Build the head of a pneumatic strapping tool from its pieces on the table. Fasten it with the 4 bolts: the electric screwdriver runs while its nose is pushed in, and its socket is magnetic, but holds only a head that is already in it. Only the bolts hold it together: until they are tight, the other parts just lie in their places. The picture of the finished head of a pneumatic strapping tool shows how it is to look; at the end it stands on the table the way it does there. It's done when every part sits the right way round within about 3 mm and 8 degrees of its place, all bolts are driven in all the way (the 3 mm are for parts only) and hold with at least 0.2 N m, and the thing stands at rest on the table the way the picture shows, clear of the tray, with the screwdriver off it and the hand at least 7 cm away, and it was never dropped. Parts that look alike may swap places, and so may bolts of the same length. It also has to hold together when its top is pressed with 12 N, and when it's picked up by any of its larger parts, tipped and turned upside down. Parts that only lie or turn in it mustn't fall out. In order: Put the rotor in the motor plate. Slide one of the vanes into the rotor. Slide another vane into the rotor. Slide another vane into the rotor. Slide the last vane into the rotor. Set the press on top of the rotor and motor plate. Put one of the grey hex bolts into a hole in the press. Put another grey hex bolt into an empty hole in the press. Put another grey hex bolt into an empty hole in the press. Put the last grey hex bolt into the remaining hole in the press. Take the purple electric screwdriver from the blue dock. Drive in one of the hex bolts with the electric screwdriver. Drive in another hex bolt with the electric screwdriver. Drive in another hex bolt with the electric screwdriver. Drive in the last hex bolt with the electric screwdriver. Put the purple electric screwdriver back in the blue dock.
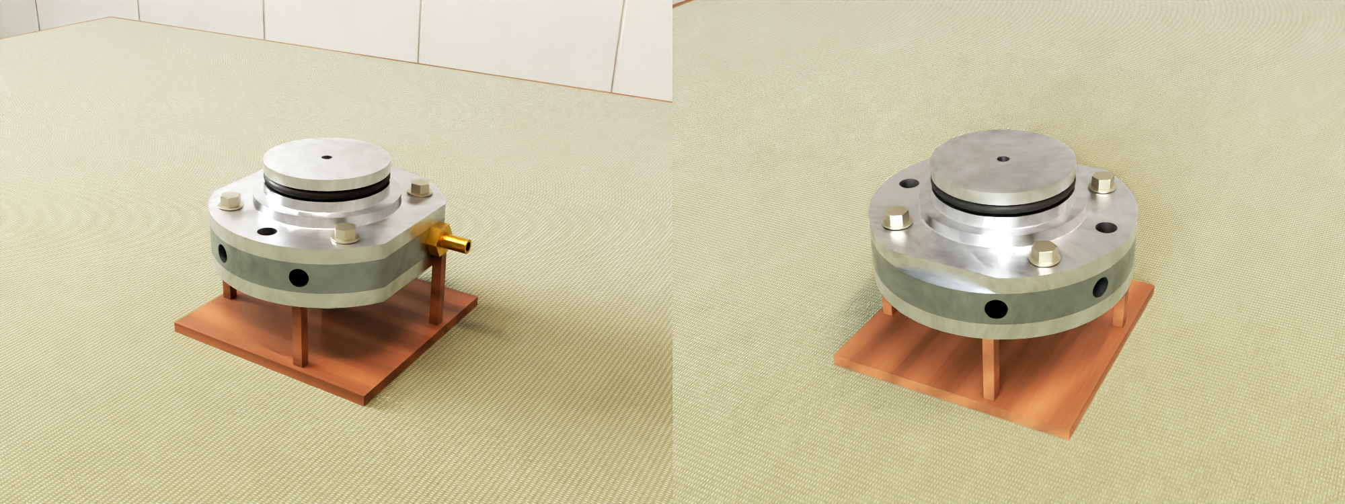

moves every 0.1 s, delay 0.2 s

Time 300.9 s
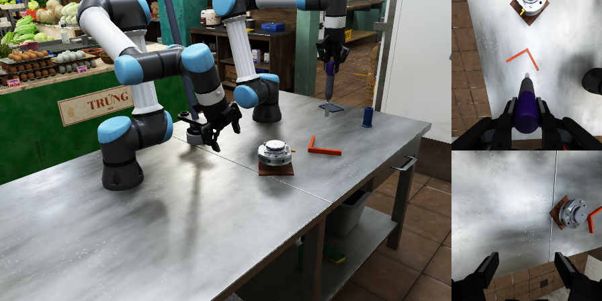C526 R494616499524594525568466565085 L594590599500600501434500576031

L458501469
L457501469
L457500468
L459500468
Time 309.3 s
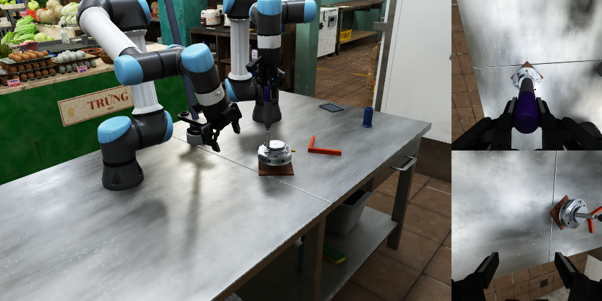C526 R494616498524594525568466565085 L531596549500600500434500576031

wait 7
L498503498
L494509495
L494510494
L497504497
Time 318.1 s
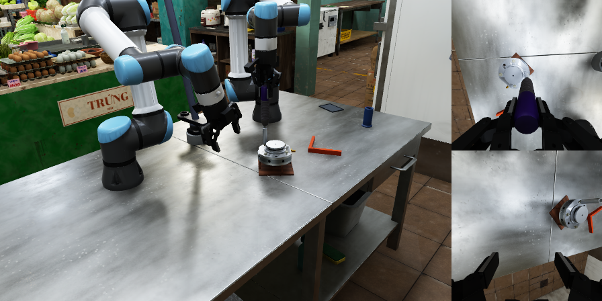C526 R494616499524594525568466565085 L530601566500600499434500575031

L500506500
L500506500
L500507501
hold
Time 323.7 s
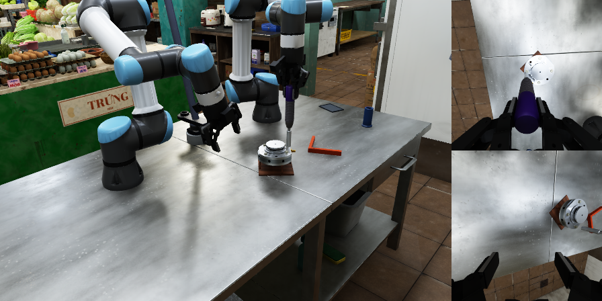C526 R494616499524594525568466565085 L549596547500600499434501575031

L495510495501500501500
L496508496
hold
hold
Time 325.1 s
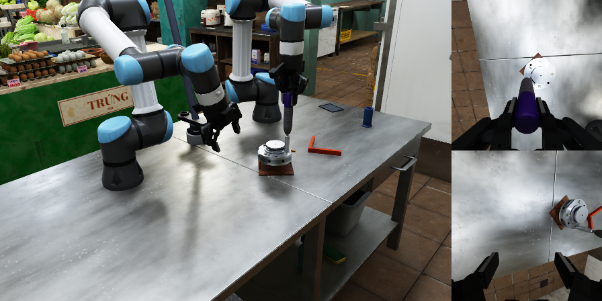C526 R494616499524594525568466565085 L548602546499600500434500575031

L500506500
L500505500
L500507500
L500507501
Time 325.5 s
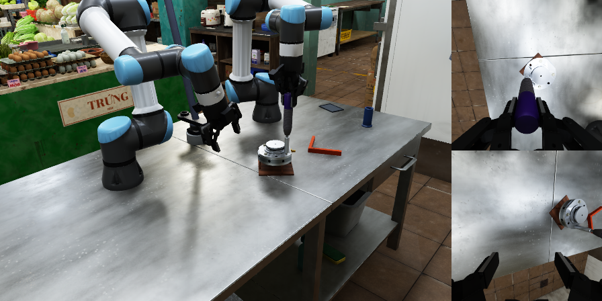C526 R494616499524594525568466565085 L548603546499600500434499575031

hold
L500507500
L500508500
hold
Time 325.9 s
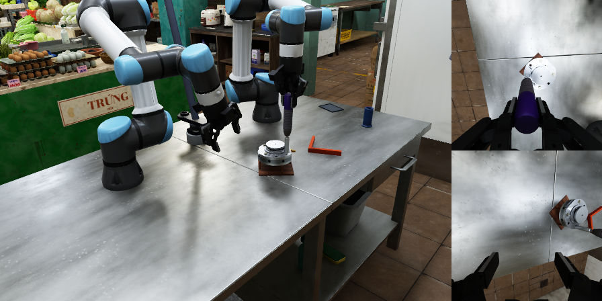C526 R494616499524594525568466565085 L548603546499600500434499575031

hold
hold
L500508500
hold
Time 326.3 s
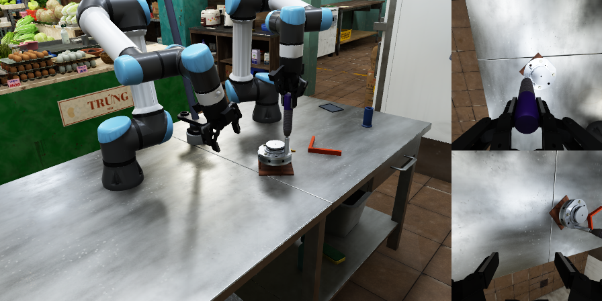C526 R494616499524594525568466565085 L548604546499600500434499575031

hold
L501508501
hold
L500508500
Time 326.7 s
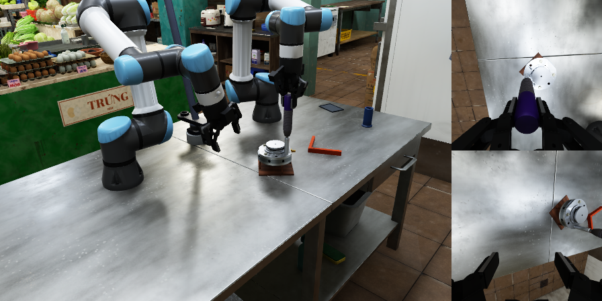C526 R494616499524594525568466565085 L548604546499600500434499575031

L500508500
hold
hold
L500508501
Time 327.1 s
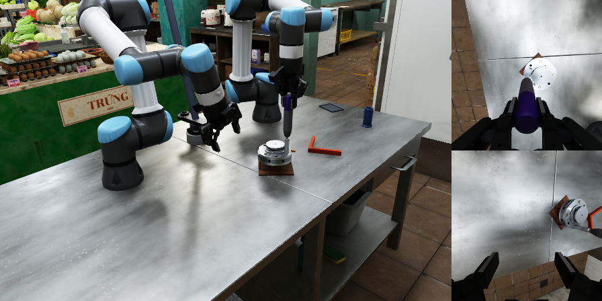C526 R494616499524594525568466565085 L548604546499600500434499575031

hold
hold
L501509500
hold
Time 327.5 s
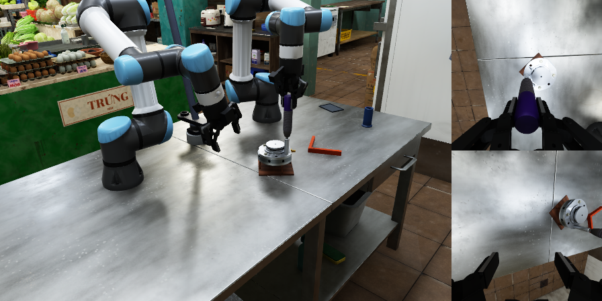C526 R494616499524594525568466565085 L548604546499600500434500575031

hold
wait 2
L500506501
L500498500
L501488500
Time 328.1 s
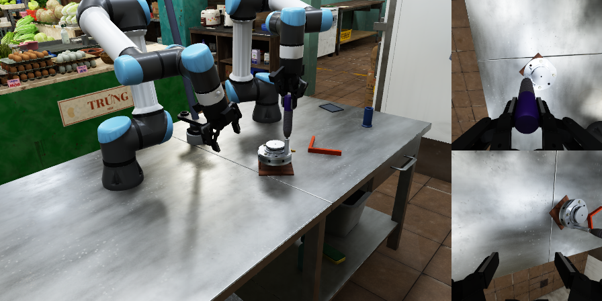C526 R494616499524594525568466565085 L548604546499600500434499575031

L501477501
L503471503
L508476508
L516485515
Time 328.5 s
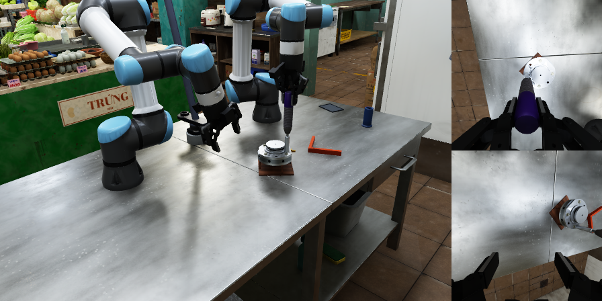C526 R494616499524594525568466565085 L548598546499600500434499575031

L526493523
L533496529
L536497533
L538497535
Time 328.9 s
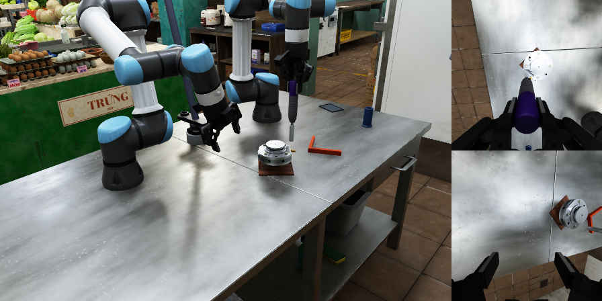C526 R494616498524594525568466565085 L556593554499600500434499575031

L539497535
L539497534
L539497533
L539497534
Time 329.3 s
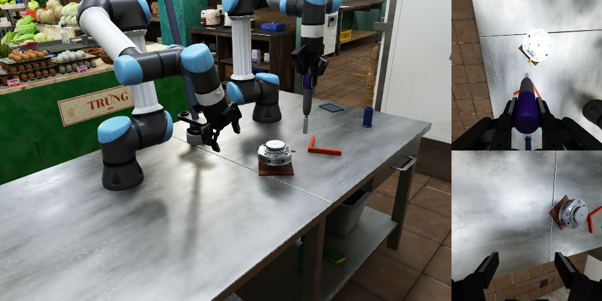C526 R494616499524594525568466565085 L574592571499600499434500575031

L538497535
L540497536
L540498535
L542498535
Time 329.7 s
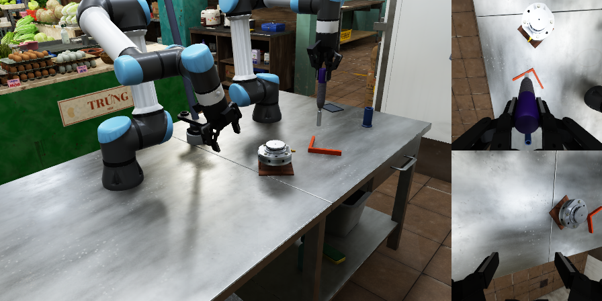C526 R494616499524594525568466565085 L591591587499600499434500575031

L541497535
L539498534501500499500
L539498533
L539497532
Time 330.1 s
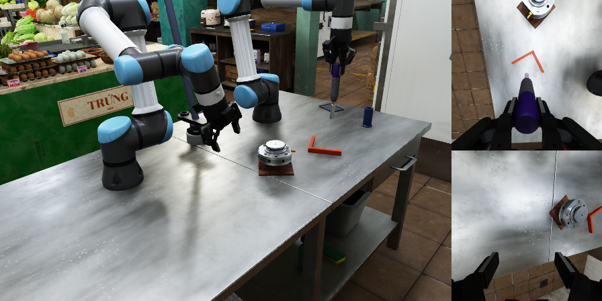C526 R494616499524594525568466565085 L608590603499600499434500575031

L540497533
L539496533
L540497535
L540497535501501499500
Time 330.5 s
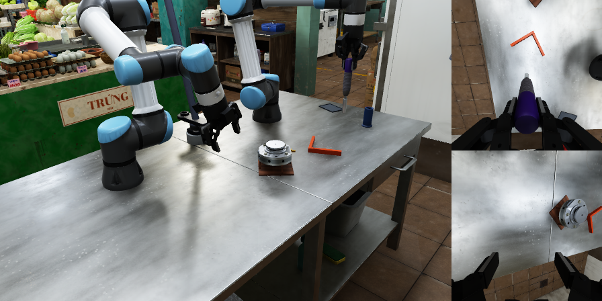C526 R494616499524594525568466565085 L624590617499600499434500575031

L540498535
L540497535
L539497534
L538498532
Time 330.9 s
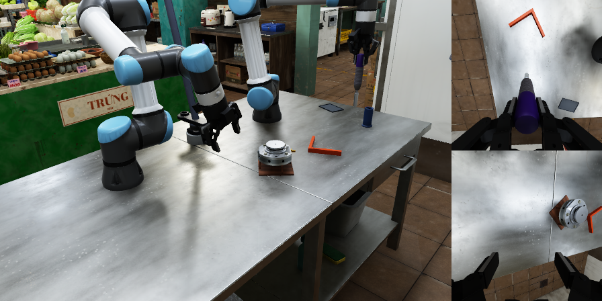C526 R494616499524594525568466565085 L641589633499600499435500576031

L537500530
L533504527
L523510520
L514515513
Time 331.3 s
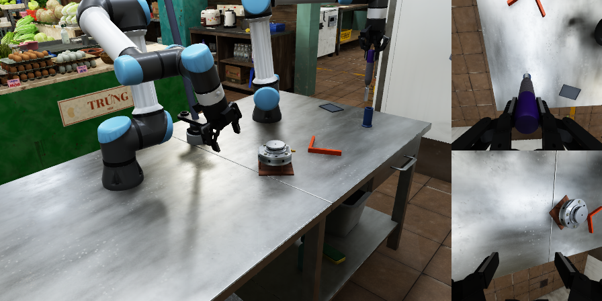C526 R494616499524594525568466565085 L655589645500600500435500576031

L506514505
L502511501
L500507500
L500504500
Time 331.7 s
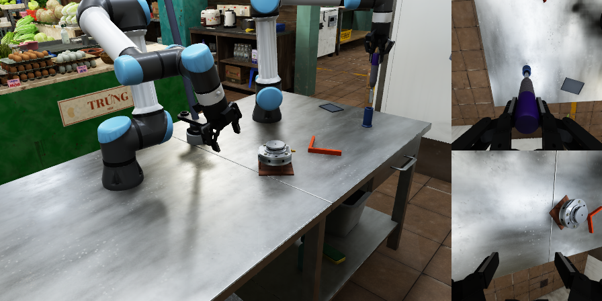C526 R494616499524594525568466565085 L660595650500600500435500576031

L500500500
hold
hold
hold
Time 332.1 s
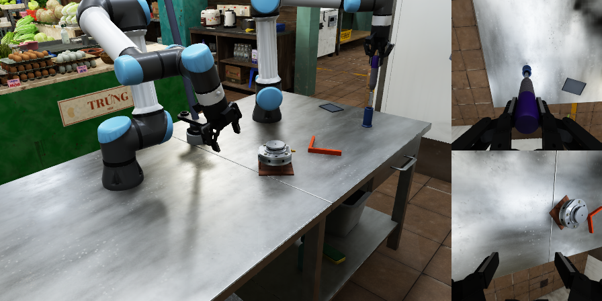C526 R494616499524594525568466565085 L660596650500600500435500576031

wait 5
L500500500
L500505500
L499510500
L499512500
L500511500
L500511500
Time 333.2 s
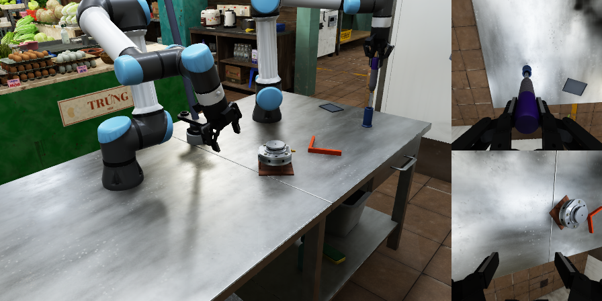C526 R494616499524594525568466565085 L660600650500600500435500576031

L500513500
L500518500
L499524500
L499526500
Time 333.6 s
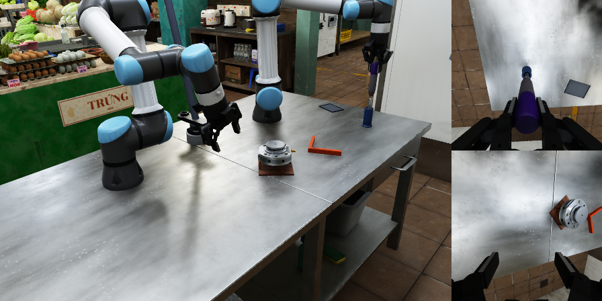C526 R494616499524594525568466565085 L660605650500600500435500576031

L499523500
L500517500
L501512501
L501506501
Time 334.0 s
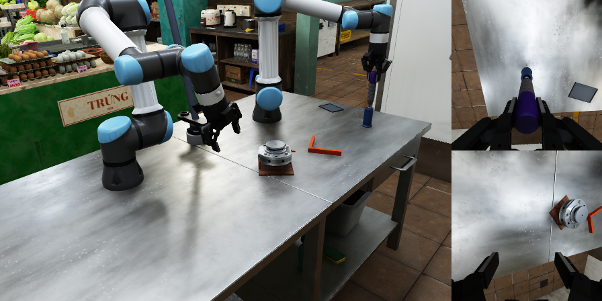C526 R494616499524594525568466565085 L660616650500600500435500576031

L500504500
hold
hold
hold
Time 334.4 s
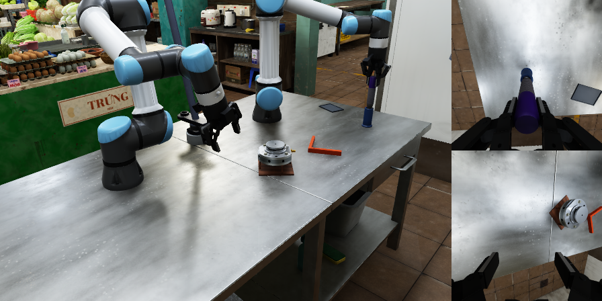C526 R494616499524594525568466565085 L660620650500600500435500576031

hold
hold
L500501500
L500503501
L501504501
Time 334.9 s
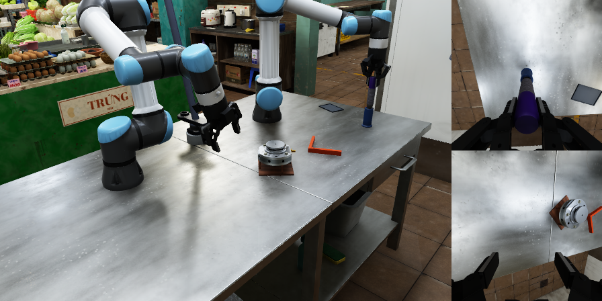C526 R494616499524594525568466565085 L660620650500600500435500576031

L501504501
L501505500
L501505500
L500499500500500499500
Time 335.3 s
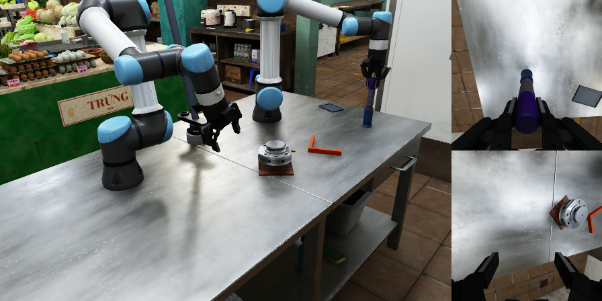C526 R494616499524594525568466565085 L660621650499600499435500576031

hold
hold
hold
hold
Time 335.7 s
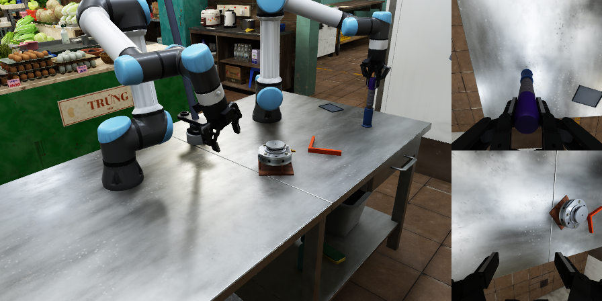C526 R494616499524594525568466565085 L660621650499600499435500576031

hold
L501500501501500499524
hold
hold
L501500501
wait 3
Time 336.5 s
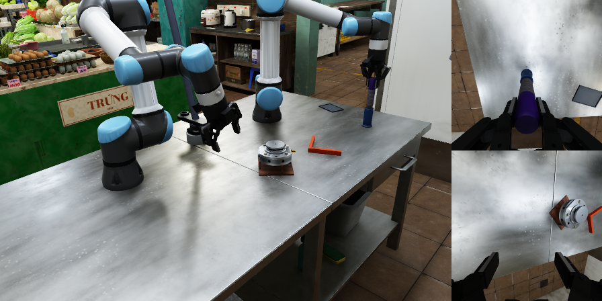C526 R494616499524594525568466565085 L660621651499600499435500576048

hold
L500497500
L500490500
L500481500
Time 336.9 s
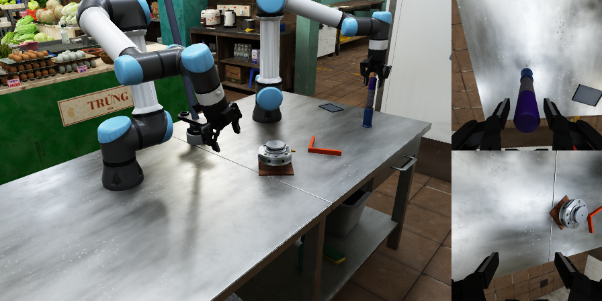C526 R494616499524594525568466565085 L660621651500600500435500576055

L500474500
L500473500
L500476501
L500481501
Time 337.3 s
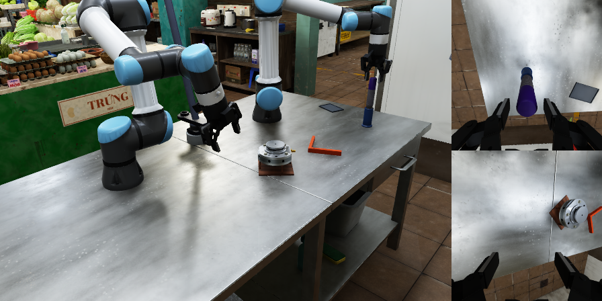C526 R494616499524594525568466565085 L660611651500600500435500576055

L500487500
L500492500
L500495500
L500497500
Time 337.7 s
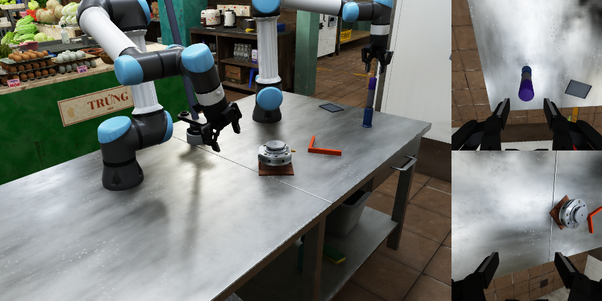C526 R494616499524594525568466565085 L660605651500600500435500576055

hold
hold
hold
hold
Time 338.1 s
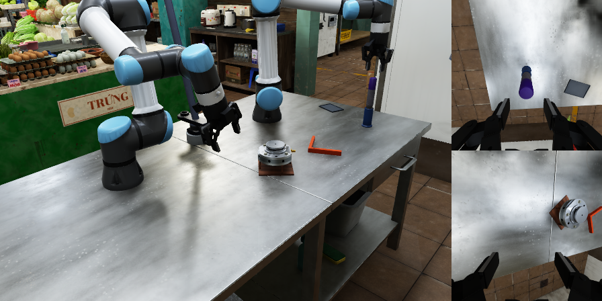C526 R494616499524594525568466565085 L660604651500600500435500576055

hold
hold
hold
hold
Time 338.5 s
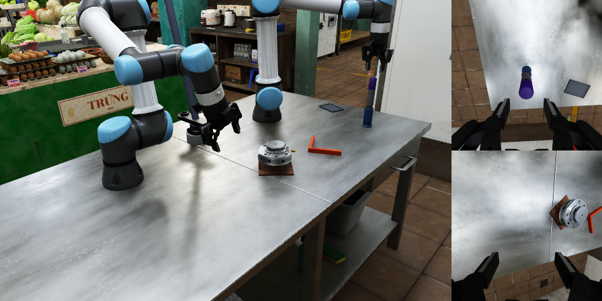C526 R494616499524594525568466565085 L660604651500600500435500576055

hold
hold
hold
hold
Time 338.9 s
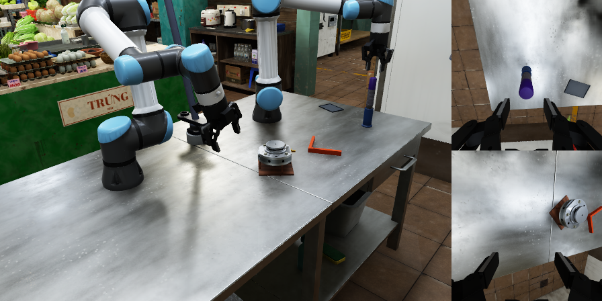C526 R494616499524594525568466565085 L660604651500600500435500576055

done
